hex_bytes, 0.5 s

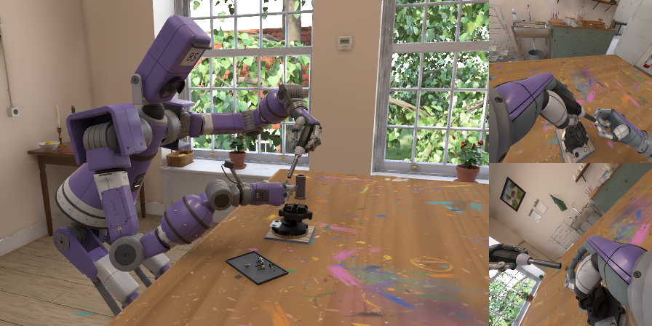R 125 329 1121, 58 10 81, 81 0 -58, 0, tips 18 40 106, 19 54 107, 7 45 63, -10 43 56. L 176 223 1194, -35 77 -53, -89 -10 46, 23, tips 15 -28 124, 24 -68 126, 6 -64 125, -10 -43 56. Base. Camera 1256, 0 22 97, 100 1 0

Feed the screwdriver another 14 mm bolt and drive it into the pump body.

800800800800800800FFF80080080080080080080080080080080080080080B8547DF7C1803ECE800800800800800800800800800800800800800800800
